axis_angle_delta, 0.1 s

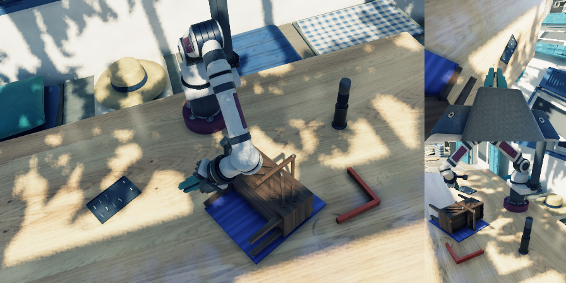R 367 -130 132, -39 -63 -67, -31 -60 74, 6. Camera 971 -83 947, -67 5 -74, 24 96 -14

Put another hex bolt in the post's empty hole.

position: 1.6 4.3 1.0; rotation: -0.75 -0.55 -0.36 19.8; gripper: 0.0
